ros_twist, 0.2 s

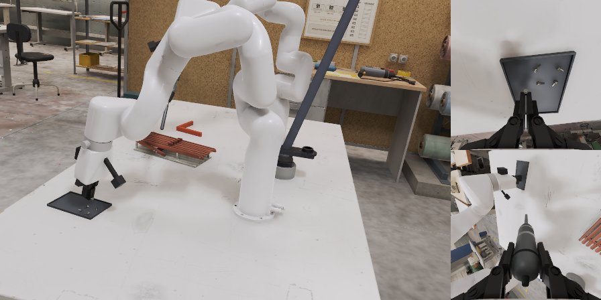R 397 128 354, -6 65 -76, 7 -76 -65, 35. L 521 467 45, 21 -6 -97, 28 96 0, 2. Camera -16 1429 593, 15 -93 -35, -97 -20 10

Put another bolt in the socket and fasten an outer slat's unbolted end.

right_twist: {linear: {x: 0.000, y: 0.000, z: 0.000}, angular: {x: 0.00, y: 0.00, z: 0.00}}
right_gripper: {position: 0.020}
left_twist: {linear: {x: -0.001, y: -0.002, z: 0.034}, angular: {x: 0.02, y: 0.05, z: -0.27}}
left_gripper: {position: 0.000}
